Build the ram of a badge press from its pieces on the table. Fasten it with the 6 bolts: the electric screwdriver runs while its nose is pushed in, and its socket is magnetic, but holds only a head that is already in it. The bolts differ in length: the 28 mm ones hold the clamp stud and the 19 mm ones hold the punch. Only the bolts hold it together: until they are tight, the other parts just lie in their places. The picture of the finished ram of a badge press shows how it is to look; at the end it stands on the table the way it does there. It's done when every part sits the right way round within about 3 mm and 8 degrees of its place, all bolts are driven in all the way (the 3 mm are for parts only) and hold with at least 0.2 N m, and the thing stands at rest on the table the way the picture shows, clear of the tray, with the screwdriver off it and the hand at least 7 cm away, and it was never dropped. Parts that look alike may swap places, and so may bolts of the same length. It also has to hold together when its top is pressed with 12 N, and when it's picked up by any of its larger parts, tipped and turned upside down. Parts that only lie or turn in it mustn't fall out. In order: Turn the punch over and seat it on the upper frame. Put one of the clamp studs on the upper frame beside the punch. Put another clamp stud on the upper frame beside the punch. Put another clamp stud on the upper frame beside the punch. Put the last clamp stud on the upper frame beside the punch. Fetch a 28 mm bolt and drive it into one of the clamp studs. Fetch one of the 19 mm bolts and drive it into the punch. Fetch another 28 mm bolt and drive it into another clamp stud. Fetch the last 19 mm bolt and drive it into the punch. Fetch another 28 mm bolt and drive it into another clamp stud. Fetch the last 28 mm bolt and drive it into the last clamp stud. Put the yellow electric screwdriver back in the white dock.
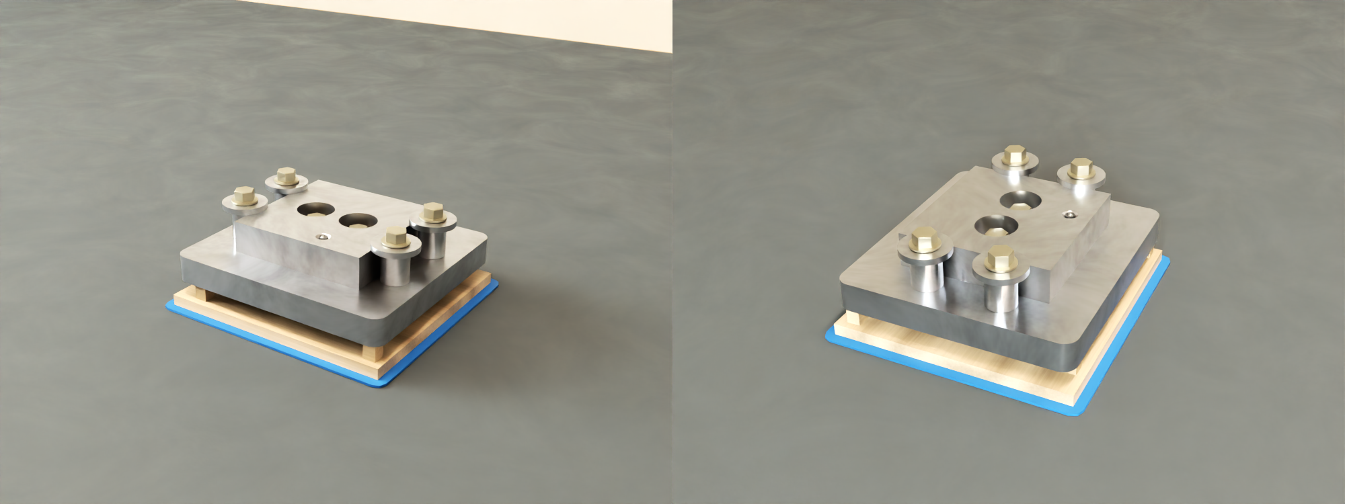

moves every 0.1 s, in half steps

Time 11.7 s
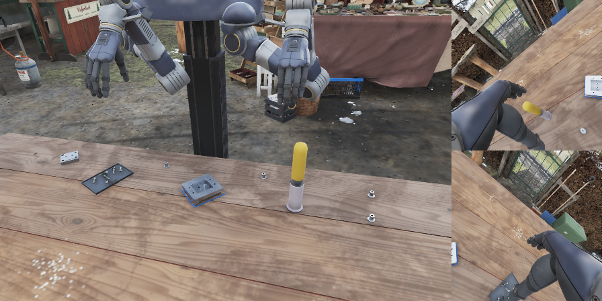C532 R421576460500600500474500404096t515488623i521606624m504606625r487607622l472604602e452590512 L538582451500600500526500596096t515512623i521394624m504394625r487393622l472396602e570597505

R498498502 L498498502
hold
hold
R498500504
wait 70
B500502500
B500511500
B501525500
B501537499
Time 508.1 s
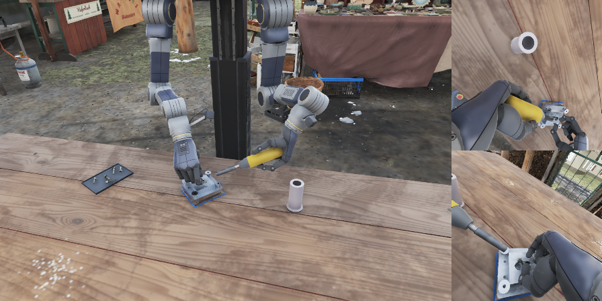C532 R476653448526597501505500400004t517533606i518561608m507543574r490540566l478539559e432618545 L521637452405531495469408523028t515476624i522433624m506434623r490457556l478458551e540620533

R504520502500500500500
R502518504
R502514504
R500508502
hold
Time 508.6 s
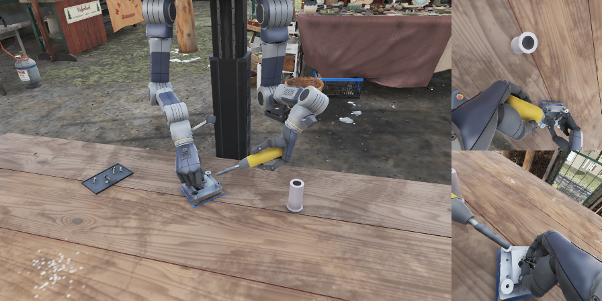C532 R476656448526597501505499400004t517533606i518561608m507543574r490540566l478539559e432618546 L521636452405531495469408523028t515476624i522433624m506434623r490457556l478458551e540620533

Rt500500501
Rt500502501i500498500
Rt500502500
Rt500504499i500496499m500501498r500500498l501500498
Rt500506498i501495498m500500497r500500497
Ri501495498m500500497l501501497
Rm500500497r500500497
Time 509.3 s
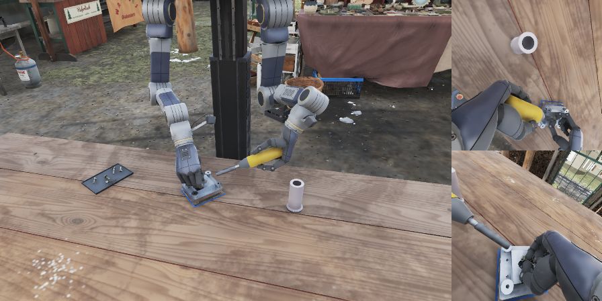C532 R476657448526597501505500400000t518539604i519556606m507543571r490540564l479539557e432618546 L521637452405531495469408523028t515476624i522433624m506434623r490457556l478458551e540620533

Rt500501500m500500497r500500497l500500498
Rt500502500i500498500m500500497r500500497l500500498
Ri500497499m500500497r500500497l500500498
Rt500503499i500496499m500500497r500500497l500501498
Ri501496499m500500497l500501498
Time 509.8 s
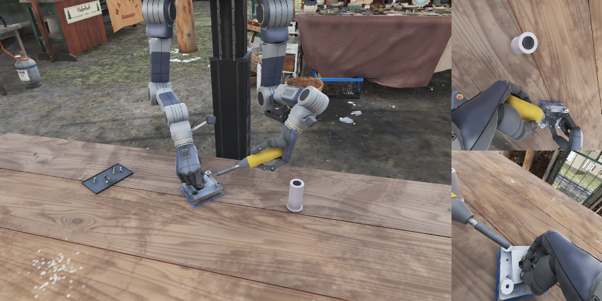C532 R476657448526597501505500400000t518540604i519555606m507543567r490540560l479540554e432618546 L521637452405531495469408523028t515476624i522433624m506434623r490457556l478458551e540620533

R500502504m500500497r500501498l500501498
Rt501504499m500501498l500501498
Ri500496498r500501499
Rm500501499r499501499
hold
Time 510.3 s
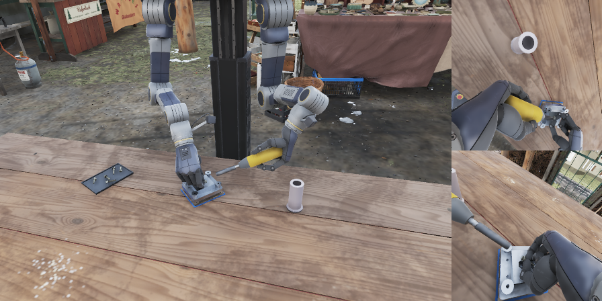C532 R476657448526597501505499400000t518540605i519555607m507544564r490541557l478542551e432618546 L521637452405531495469408523028t515476624i522433624m506434623r490457556l478458551e540620533

Rr499501499
Rr500501499
Rr500502499
hold
Lt503475493
hold
Rt500504499
hold
hold
hold
hold
hold
hold
hold
Ri501495498
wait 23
R500502502
R500500502
R500496502502500498500
R500492502501500494500
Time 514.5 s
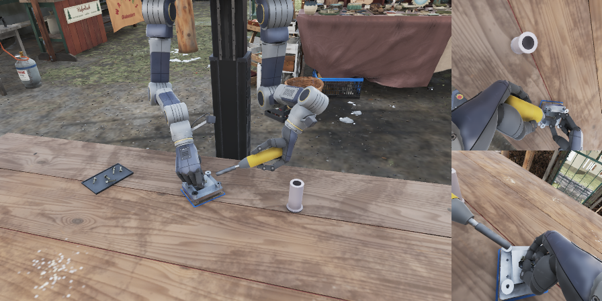C532 R477656448527596501505500400000t518540605i519555607m507545563r490543556l478542551e432618545 L521637452405531495469408523028t515476624i522433624m506434623r490457556l478458551e540620533

R500486502501498488500i501495497
R502484504500496480500t501505498i501494497
R504486504501496472500
R506490501503496470500
R506494499503498471500 L498498502
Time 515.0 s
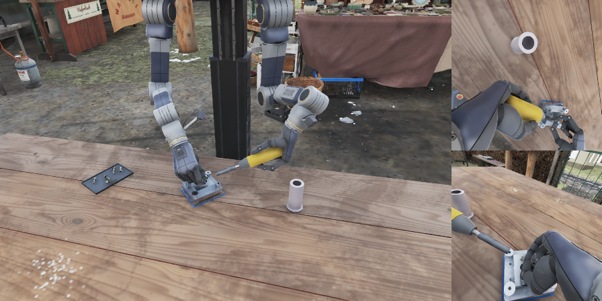C532 R478653448545589504507500400000t518540606i519554608m507545563r490543556l478542551e431618547 L521636452405531495469408523028t515476624i522433624m506434623r490457556l478458551e540620533

R504498500502498480500
R502502502501498488500
R500504502499500494500
hold
hold
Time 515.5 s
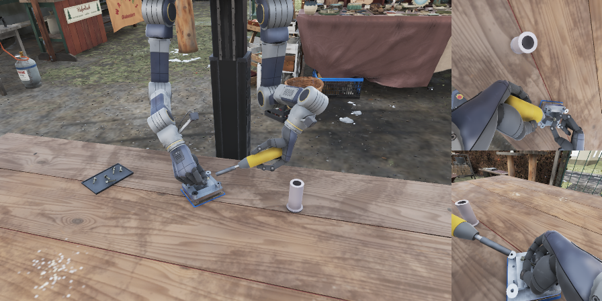C532 R480653448555584505508500400000t518540606i519554608m507545563r490543556l478542551e431618547 L521637452405531495469408523028t515476624i522433624m506434623r490457556l478458551e540620533

hold
R500500502
hold
hold
hold
Lt502474492
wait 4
Ri501494496
hold
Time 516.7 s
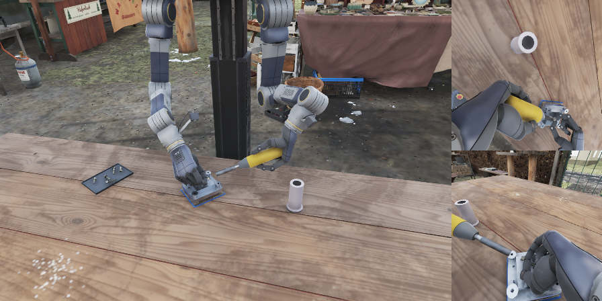C532 R480654448555584505508500400000t518540606i519554608m507545563r490543556l478542551e431618547 L521637452405531495469408523028t514476624i522433624m506434623r490457556l478458551e540620533

hold
hold
hold
hold
Lt503475492
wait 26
L498498502
R496502502 L494500501
R492504503 L490502501
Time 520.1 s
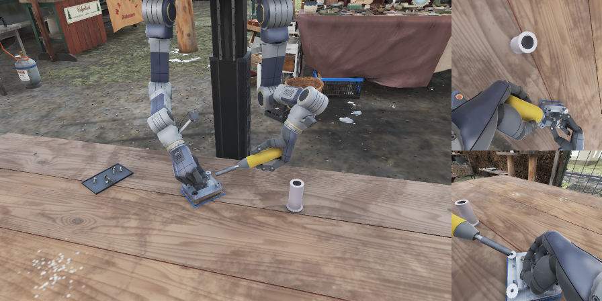C532 R479654448555584505508500400000t518540606i519554607m507545563r490543556l478542551e431618547 L520637452405531495469408523028t514476624i522433624m506434623r490457556l478458551e540620533

R490506503 L488506501
R490506501 L488508501500498498500
R492504501 L490506501
R494502501 L494502501
hold
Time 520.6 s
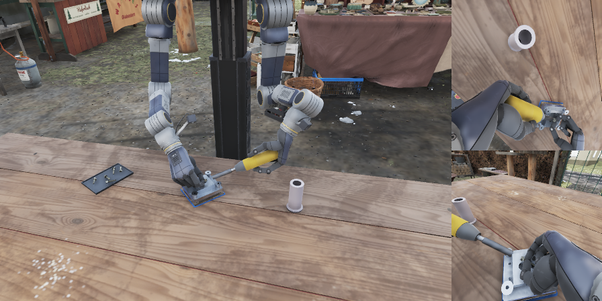C532 R477655448555584505508500400000t518540606i519554607m507545563r490543556l478542551e431618548 L518639452405531494468408523028t514476624i522433624m506434623r490457556l478458551e540620535

R498500502 L500498502
R498500502
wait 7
Rt500504498
L500498502
hold
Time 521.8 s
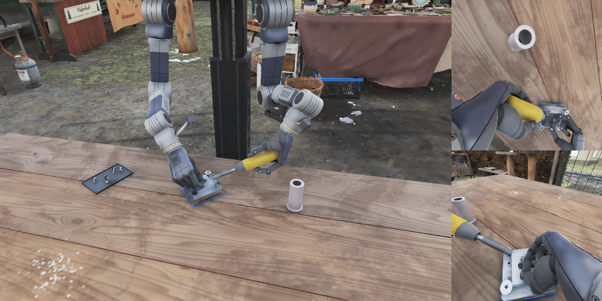C532 R477656448555584505508500400000t518540606i519554607m507545563r490543556l478542551e431618548 L518639451405532494468408523028t514476624i522433624m506434623r490457556l478458551e540620535

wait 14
Lt504475492
hold
hold
hold
Lt502475493
hold
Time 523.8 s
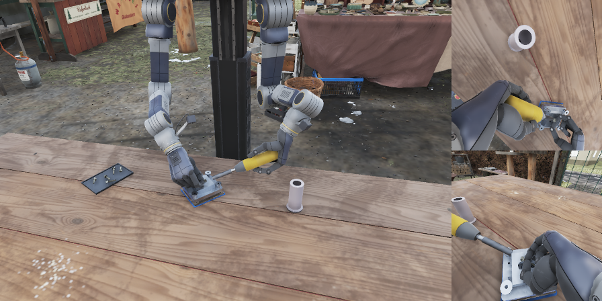C532 R477656448555584505508500400000t518540606i519554607m507545563r490543556l478542551e431618548 L518639451405532494468408523028t515476624i522432624m506434623r490457556l478458551e540620535

hold
hold
Lt503474492
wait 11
L496498500
L494498501
L490500501t502475492
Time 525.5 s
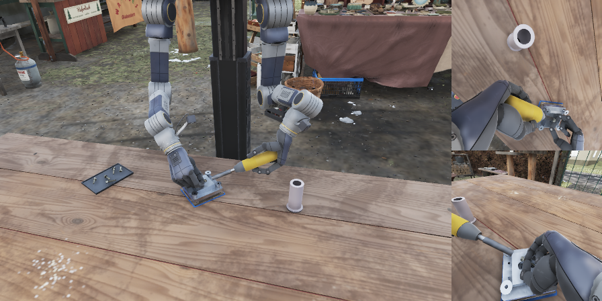C532 R477656448555584505508500400000t518540606i519554607m507545563r490543556l478542551e431618548 L517639451405532494468408523028t515476624i522432624m506434623r490457556l478458551e540620535

L486502502
L484504502
L486502502
R498496502 L490502501
L494500503
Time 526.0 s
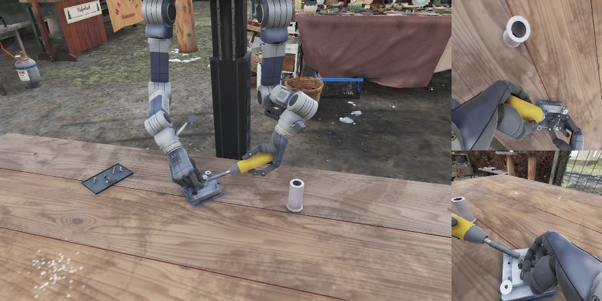C532 R477656448555584505508500400000t518540606i519554607m507545563r490543556l478542551e431618548 L514641451405532494468408523028t515476624i522433624m506434623r490457556l478458551e540620535

L496498502
hold
hold
hold
hold
hold
hold
hold
Lm500510495
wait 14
L498498502
L496500500
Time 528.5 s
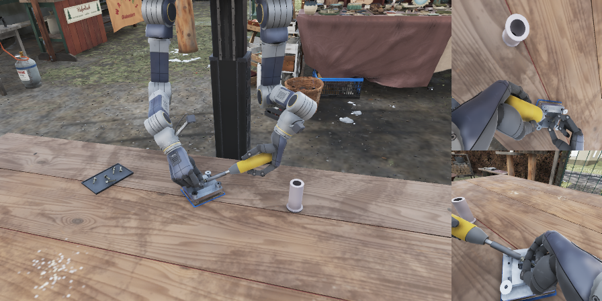C532 R477655448555584505508500400000t518540606i519554607m507545563r490543556l478542551e431618548 L513641451405532494468408523028t514476624i522433624m506434623r490457556l478458551e540620536

L494500501
L494500501
L494498503
L494498503t503475493
R502498502
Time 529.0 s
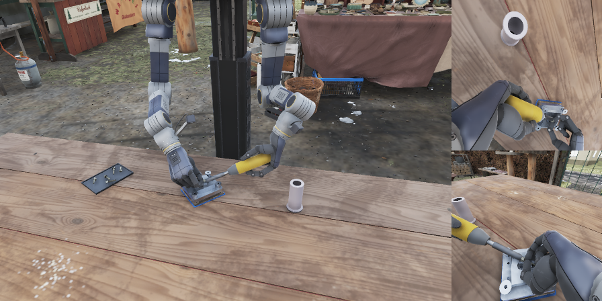C532 R477655447555584505508500400000t517540605i519554607m507545563r490543556l478542551e431618548 L512641451405532494468408523026t515475624i522434624m506435622r490457556l478458551e540620536

L494498503t503473492i499517495m500513496
Ri501494496
Li498518494
hold
Lt504472491m500513495
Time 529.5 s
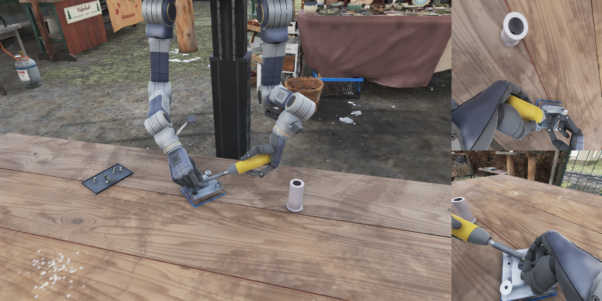C532 R477655447555584505508500400000t517540605i519554607m507545563r490544556l479542551e431618548 L512641451405532494468408523025t514475624i522435624m506435623r490457556l479458551e540620536

Li499517494
Lt505472491
hold
hold
hold
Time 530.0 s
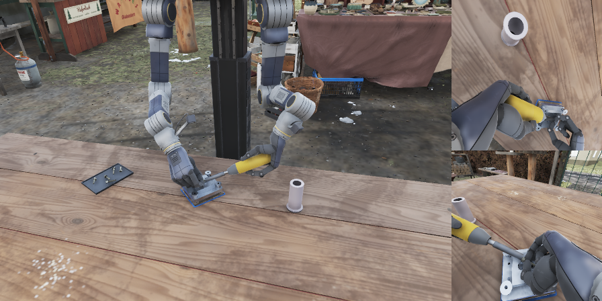C532 R477655447555584505508500400000t517540605i519554607m507545563r490544556l479542551e431618548 L512641451405532494468408523025t514475624i523435624m507435623r490457556l479458551e540620536

hold
hold
hold
hold
hold
Lt505472491
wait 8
Rt502505498
L492498503t505472491
hold
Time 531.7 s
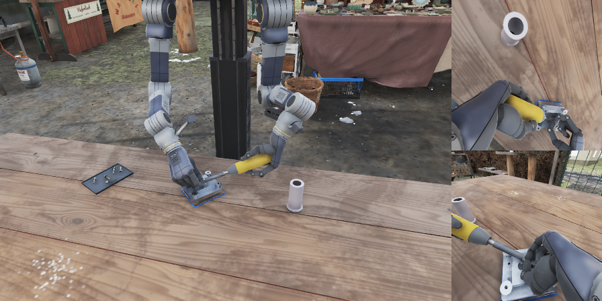C532 R477655447555584505508500400000t517540605i519554607m507545563r490544556l479542551e431618548 L512641451405532494468408523026t515476624i523435624m507435623r490457556l479458551e540620536

hold
L492498503
L490498503
hold
L490498503
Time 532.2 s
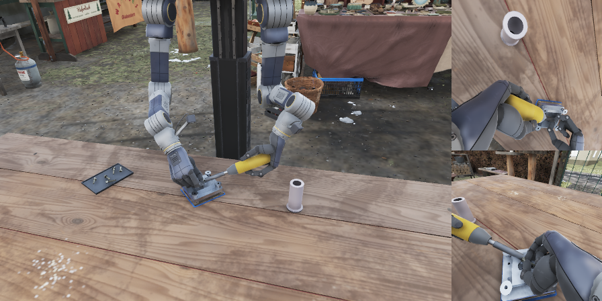C532 R477655447555584505508500400000t517540605i519554607m507545563r490544556l479542551e431618548 L512641451405532494467408523026t516476624i523435624m507435623r490457556l479458551e540620536

L490500503
hold
L490500503
hold
hold
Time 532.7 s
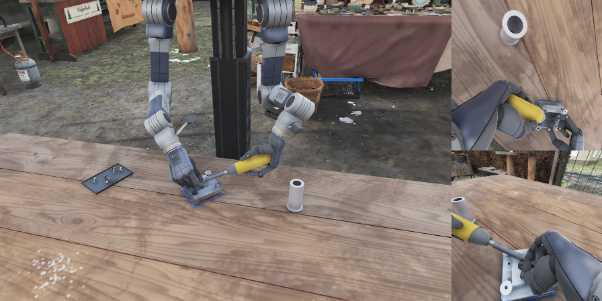C532 R477655447555584505508500400000t517540605i519554607m507545563r490544556l479542551e431618548 L512641451405532494468408523026t516476624i523435624m507435623r490457556l479458551e540620536

hold
hold
hold
hold
hold
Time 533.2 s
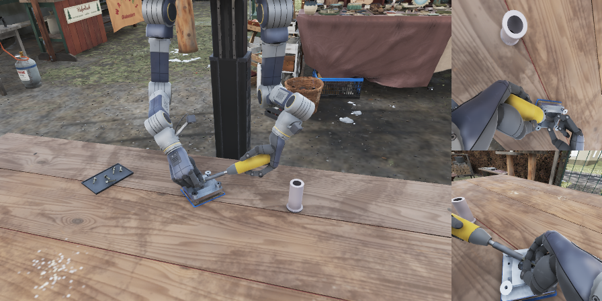C532 R477655447555584505508500400000t517540605i519554607m507545563r490544556l479542551e431618548 L512641451405532494468408523026t516476624i523435624m507435623r490457556l479458551e540620536

hold
hold
hold
hold
hold
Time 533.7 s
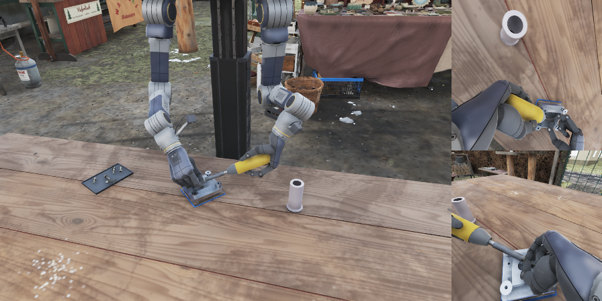C532 R477655447555584505508500400000t517540605i519554607m507545563r490544556l479542551e431618548 L512641451405532494468408523026t516476624i523435624m507435623r490457556l479458551e540620536

hold
hold
hold
hold
hold
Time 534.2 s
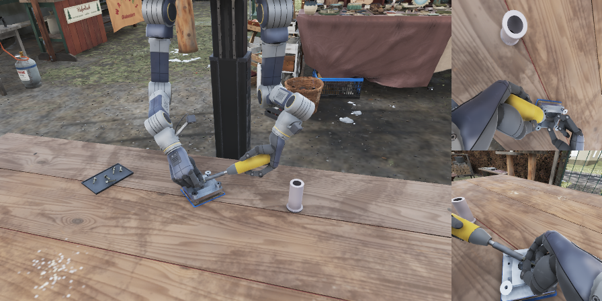C532 R477655447555584505508500400000t517540605i519554607m507545563r490544556l479542551e431618548 L512641451405532494468408523026t516476624i523435624m507435623r490457556l479458551e540620536

hold
hold
hold
hold
hold
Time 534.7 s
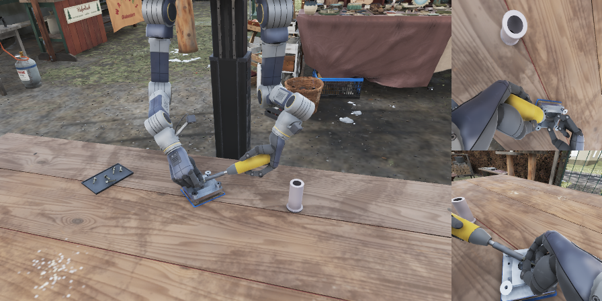C532 R477655447555584505508500400000t517540605i519554607m507545563r490544556l479542551e431618548 L512641451405532494468408523026t516476624i523435624m507435623r490457556l479458551e540620536

hold
hold
hold
hold
hold
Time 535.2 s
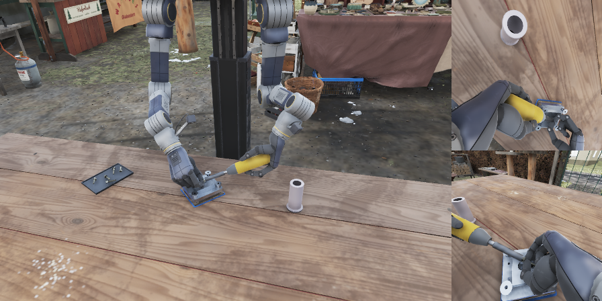C532 R477655447555584505508500400000t517540605i519554607m507545563r490544556l479542551e431618548 L512641451405532494468408523026t516476624i523435624m507435623r490457556l479458551e540620536

hold
hold
hold
hold
hold
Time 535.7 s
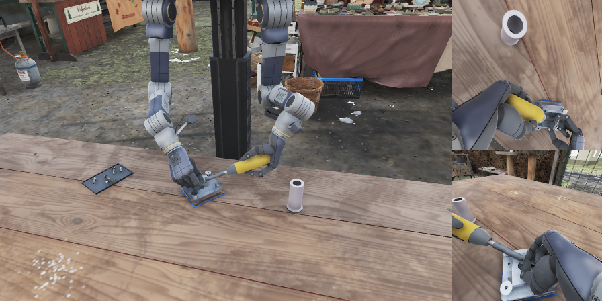C532 R477655447555584505508500400000t517540605i519554607m507545563r490544556l479542551e431618548 L512641451405532494468408523026t516476624i523435624m507435623r490457556l479458551e540620536

hold
hold
hold
hold
hold
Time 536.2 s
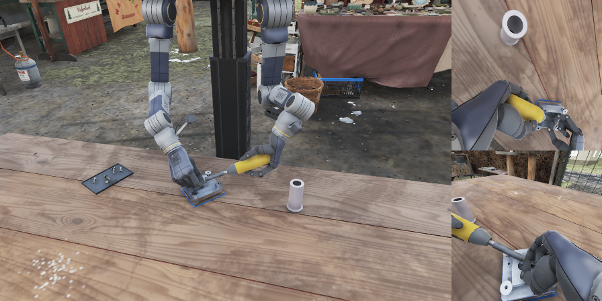C532 R477655447555584505508500400000t518540605i519554607m507545563r490544556l479542551e431618548 L512641451405532494468408523026t516476624i523435624m507435623r490457556l479458551e540620536

hold
hold
hold
Rt502505498
hold
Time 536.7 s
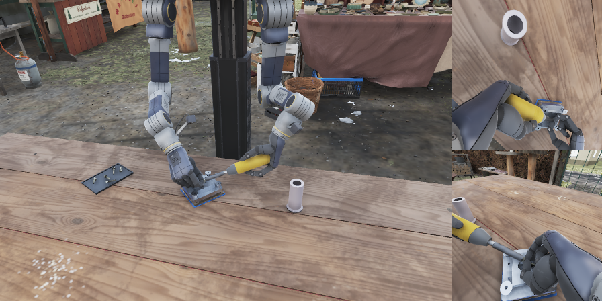C532 R477655447555584505508500400000t518540606i519554607m507545563r490544556l479542551e431618548 L512641451405532494468408523026t516476624i523435624m507435623r490457556l479458551e540620536

hold
hold
hold
hold
Lt504471491
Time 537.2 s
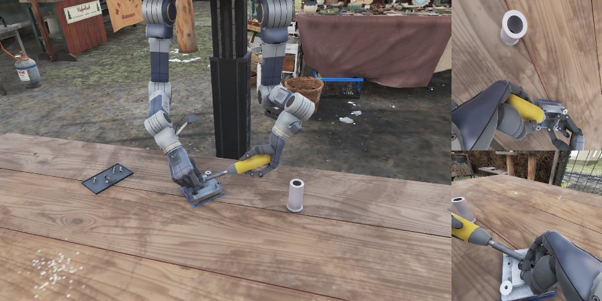C532 R477655447555584505508500400000t518540606i519554607m507545563r490544556l479542551e431618548 L512641451405532494468408523026t516476624i523435624m507435623r490457556l479458551e540620536

hold
hold
hold
hold
hold
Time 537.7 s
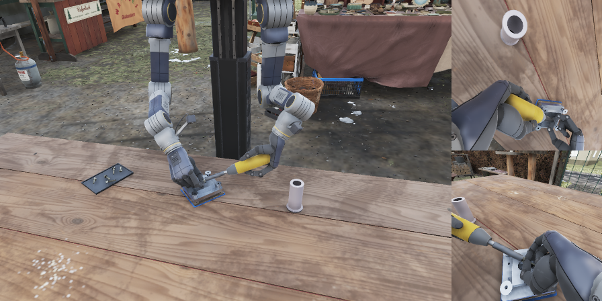C532 R477655447555584505508500400000t518540606i519554607m507545563r490544556l479542551e431618548 L512641451405532494468408523025t516476625i523435624m507435623r490457556l479458551e540620536

hold
hold
L490498501
Ri501495497
L488498501
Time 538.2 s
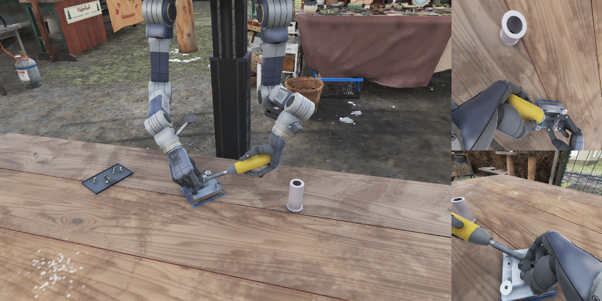C532 R477655447555584505508500400000t518540606i519554607m507545563r490544556l479542551e431618548 L512641450405532494468408523025t516476625i523435624m507435623r490457556l479458551e540620536

hold
L488500503
L488500503
L486500504
hold
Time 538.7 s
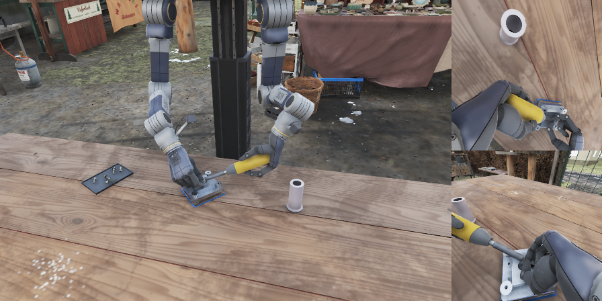C532 R477655447554584505508500400000t518540606i519554607m507545563r490544556l479542551e431618548 L511641451405532494468408523025t515476625i523435624m507435623r490457556l479458551e540620536

hold
hold
Lm499513495
hold
hold
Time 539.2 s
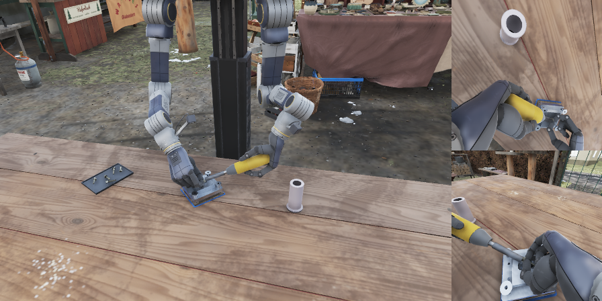C532 R477655447555584505508500400000t518540606i519554607m507545563r490544556l479542551e431618548 L511641450405532494467408523025t515475624i523435624m507435623r490457556l479458551e540620536

hold
hold
hold
hold
hold
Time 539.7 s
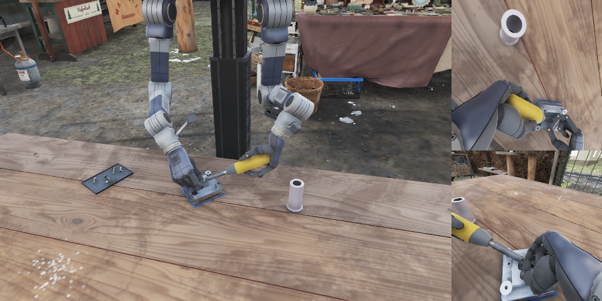C532 R477655447555584505508500400000t518540606i519554607m507545563r490544556l479542551e431618548 L511641450405532494467408523025t515475624i523435624m507435623r490457556l479458551e540620536

hold
hold
hold
hold
hold
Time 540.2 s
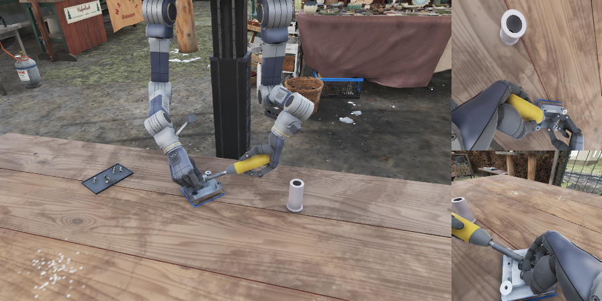C532 R477655447555584505508500400000t518540606i519554607m507545563r490544556l479542551e431618548 L511641451405532494467408523025t515475624i523435624m507435623r490457556l479458551e540620536

hold
hold
hold
hold
hold
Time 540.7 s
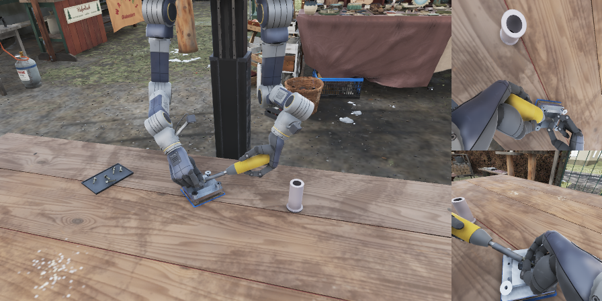C532 R477655447555584504508500400000t518540606i519554607m507545563r490544556l479542551e431618548 L511641450406532494467408523025t515475624i523435624m507435623r490457556l479458551e540620536

Lt505472491
hold
hold
hold
hold
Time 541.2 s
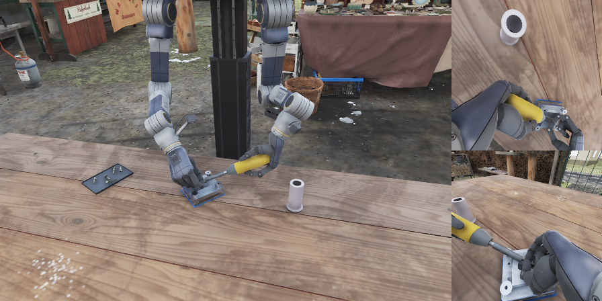C532 R477655447555584504508500400000t518540606i519554607m507545563r490544556l479542551e431618548 L511641450406532494467408523026t516475624i523435624m507435623r490457556l479458551e540620536

hold
hold
hold
hold
hold
